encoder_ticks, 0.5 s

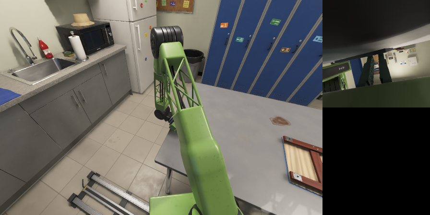R joints -11 53 127 -44 63 0, 551 -55 12, -51 -73 -45, 82 -57 0, 13. Torso joints 580. Base. Head -5 42. Camera 23 187 748, 74 -7 -67, -9 -100 0
1921,2649,3493,1550,2770,2046,13,580,0,0,2048,1990,2526

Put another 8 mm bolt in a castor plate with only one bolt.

1913,2628,3492,1557,2783,2034,29,580,0,0,2048,1992,2527
